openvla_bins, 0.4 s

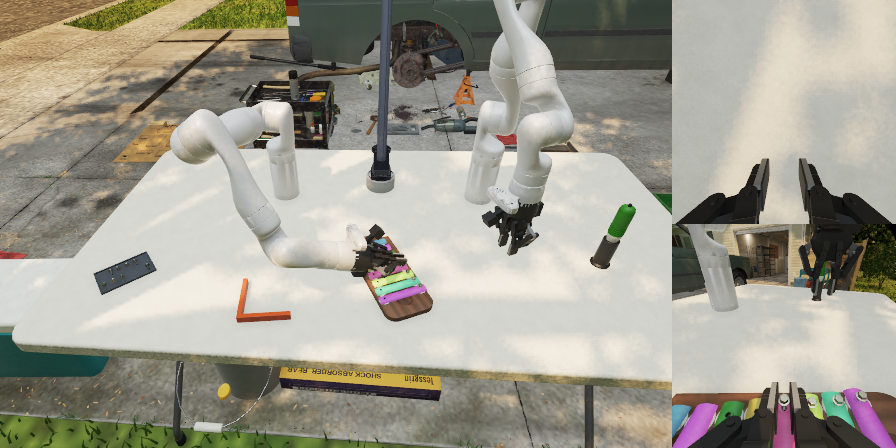R 161 93 1053, 89 9 45, 32 58 -75, 11. L 438 47 1005, 3 78 62, -33 -58 74, 30. Camera 790, -3 -78 -62

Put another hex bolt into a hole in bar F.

128 129 129 128 128 128 22 128 128 128 128 128 128 89
